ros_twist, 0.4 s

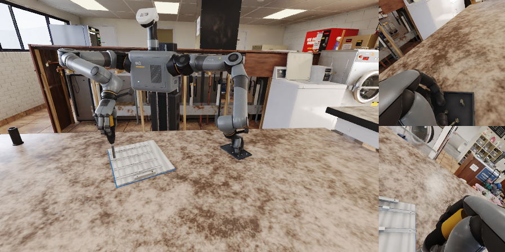R 558 18 926, 4 3 -100, 98 18 4, 27, tips 17 27 123, 26 70 125, 6 70 124, -14 42 56. L 294 588 763, 9 24 -97, 98 -20 4, 4, tips 17 -32 107, 25 -61 109, 6 -44 75, -13 -40 66. Base. Camera 1150 526 1245, -90 -23 -38, -26 97 2

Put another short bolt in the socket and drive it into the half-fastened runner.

right_twist: {linear: {x: -0.001, y: 0.001, z: 0.018}, angular: {x: 0.00, y: 0.00, z: 0.00}}
right_gripper: {position: 0.011}
right_thumb: {thumb_x: 0.000, thumb_y: 0.000, thumb_z: 0.000}
right_index: {index_x: 0.000, index_y: 0.000, index_z: 0.000}
right_middle: {middle_x: 0.000, middle_y: 0.000, middle_z: 0.000}
right_ring: {ring_x: 0.000, ring_y: 0.000, ring_z: 0.000}
left_twist: {linear: {x: -0.001, y: 0.000, z: -0.007}, angular: {x: 0.00, y: 0.01, z: 0.01}}
left_gripper: {position: 0.004}
left_thumb: {thumb_x: 0.000, thumb_y: 0.000, thumb_z: 0.000}
left_index: {index_x: 0.000, index_y: 0.000, index_z: 0.000}
left_middle: {middle_x: 0.000, middle_y: 0.000, middle_z: 0.000}
left_ring: {ring_x: 0.000, ring_y: 0.000, ring_z: 0.000}
cmd_vel: {linear: {x: 0.000, y: 0.000}, angular: {z: 0.000}}
